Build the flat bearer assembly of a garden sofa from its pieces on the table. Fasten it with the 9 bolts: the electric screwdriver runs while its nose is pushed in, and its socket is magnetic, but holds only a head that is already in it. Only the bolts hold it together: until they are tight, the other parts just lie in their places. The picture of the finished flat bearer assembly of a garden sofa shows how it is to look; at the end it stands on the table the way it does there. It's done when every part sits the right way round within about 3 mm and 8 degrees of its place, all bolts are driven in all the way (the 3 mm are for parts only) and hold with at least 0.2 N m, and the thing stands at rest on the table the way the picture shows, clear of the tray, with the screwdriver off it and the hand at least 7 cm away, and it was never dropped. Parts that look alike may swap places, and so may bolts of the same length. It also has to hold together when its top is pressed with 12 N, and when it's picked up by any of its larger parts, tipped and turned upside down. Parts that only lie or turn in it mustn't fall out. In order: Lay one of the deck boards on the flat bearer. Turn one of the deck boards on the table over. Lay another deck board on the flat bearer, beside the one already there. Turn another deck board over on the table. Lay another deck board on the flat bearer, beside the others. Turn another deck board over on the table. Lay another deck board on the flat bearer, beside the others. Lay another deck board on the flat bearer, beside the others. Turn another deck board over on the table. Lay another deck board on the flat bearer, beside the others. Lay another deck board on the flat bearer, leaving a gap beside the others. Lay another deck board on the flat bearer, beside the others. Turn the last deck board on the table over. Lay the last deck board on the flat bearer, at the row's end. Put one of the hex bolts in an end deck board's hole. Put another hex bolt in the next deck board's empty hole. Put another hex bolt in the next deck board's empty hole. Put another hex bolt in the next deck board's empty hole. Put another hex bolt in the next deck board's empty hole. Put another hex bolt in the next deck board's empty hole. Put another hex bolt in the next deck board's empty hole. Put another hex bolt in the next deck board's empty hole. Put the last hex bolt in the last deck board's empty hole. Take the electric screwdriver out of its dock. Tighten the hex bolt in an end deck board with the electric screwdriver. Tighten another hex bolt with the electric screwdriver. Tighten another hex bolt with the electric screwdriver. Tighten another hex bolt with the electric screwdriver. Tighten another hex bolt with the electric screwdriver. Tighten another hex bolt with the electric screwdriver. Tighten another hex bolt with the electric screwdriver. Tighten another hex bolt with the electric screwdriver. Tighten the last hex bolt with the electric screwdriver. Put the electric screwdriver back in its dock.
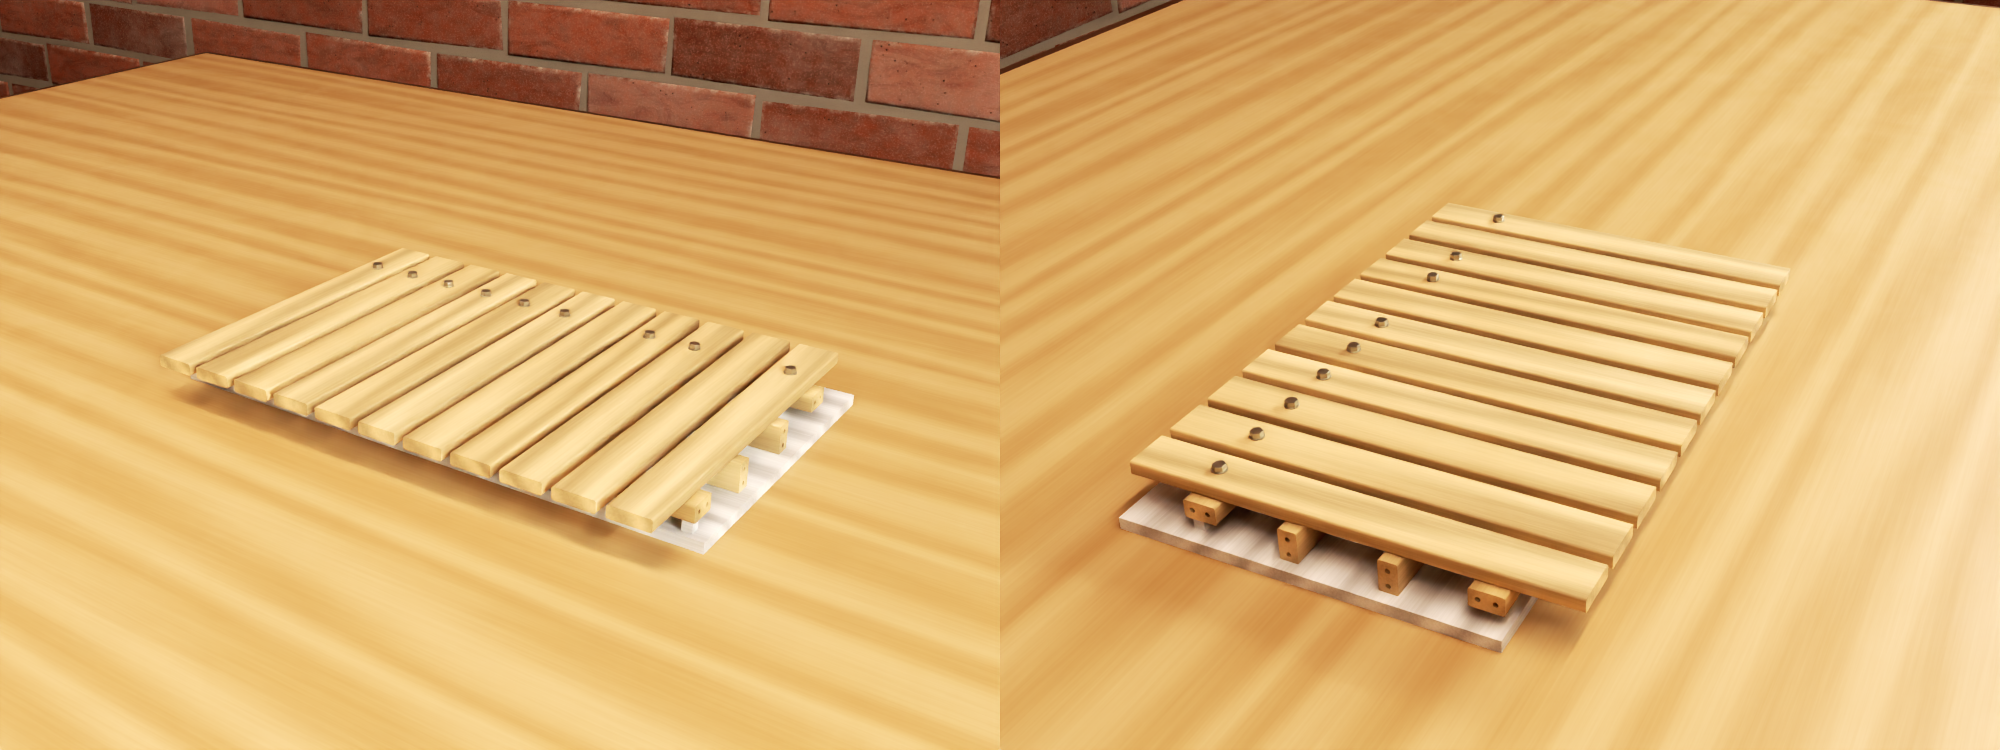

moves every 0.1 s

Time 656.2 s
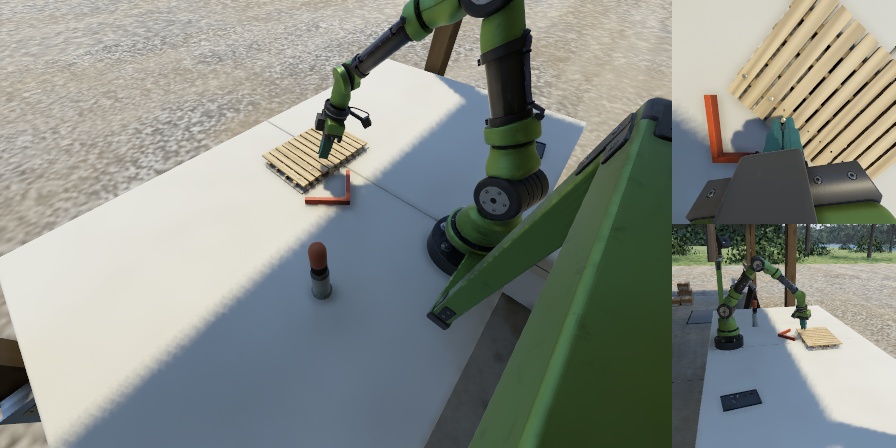C554 R493618406469595496486499599006e560516370

R492510500499499506500
R497508499
R499505499
hold
hold
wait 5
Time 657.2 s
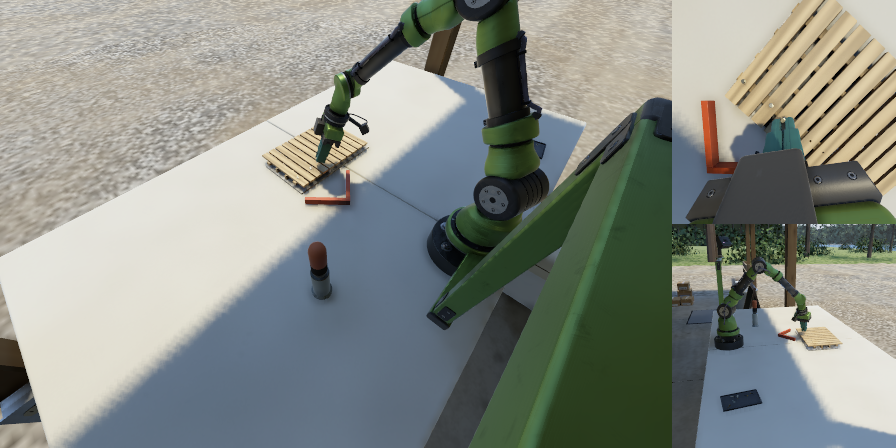C554 R492621406466594495485500599006e560518373

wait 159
R500501500
R501504501
R501506501
R501506501
R500505500
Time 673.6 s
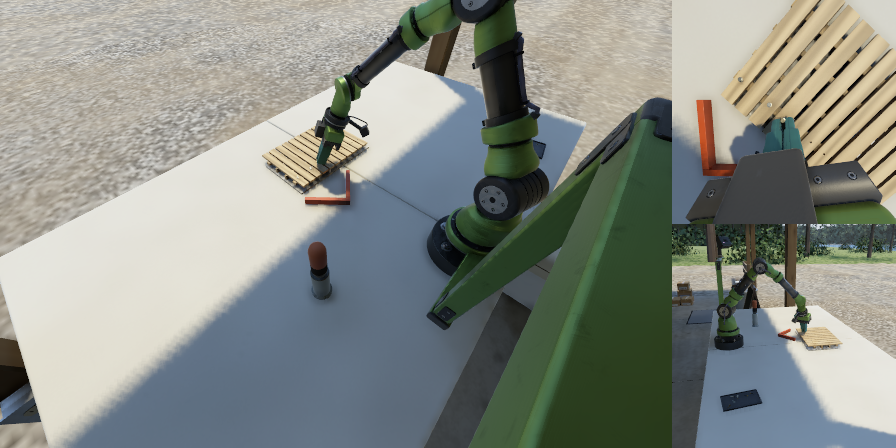C554 R492624406466594495485500599006e560519374

R500503500
R500501501
hold
R500501500
hold
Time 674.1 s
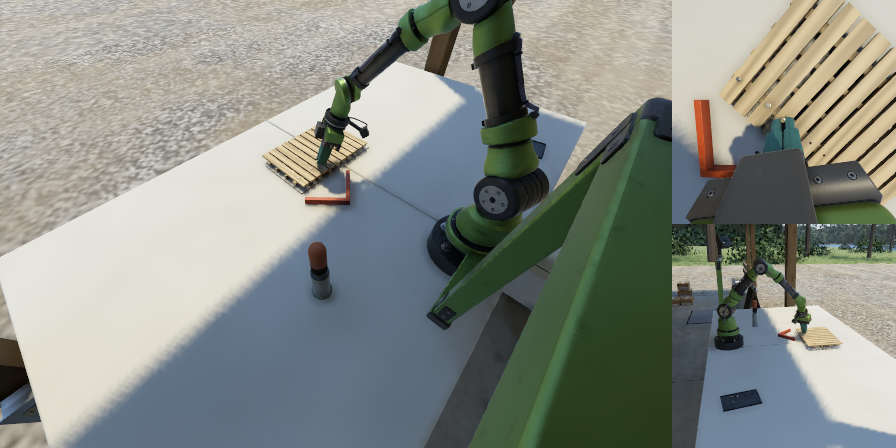C554 R492624407466594495485500599006e559520374

R501501499
R501501500
hold
R500502500
hold
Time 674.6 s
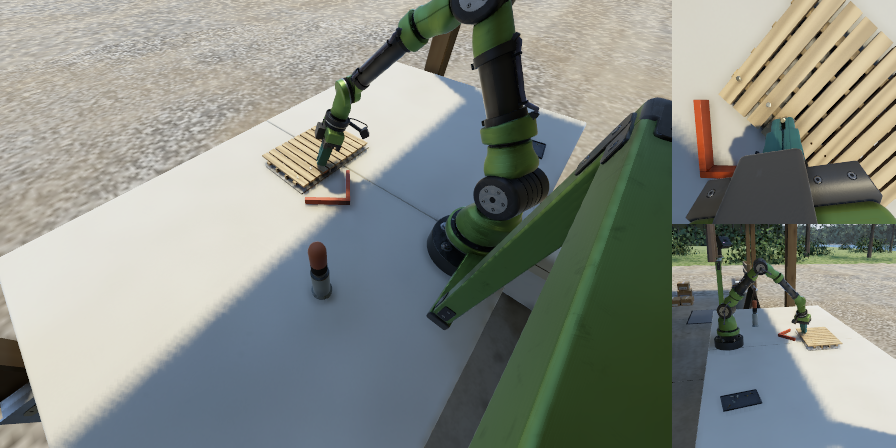C554 R492625406466594495485500599006e559520375

hold
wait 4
R500500500500500500514
R500500500500500500505
hold
hold
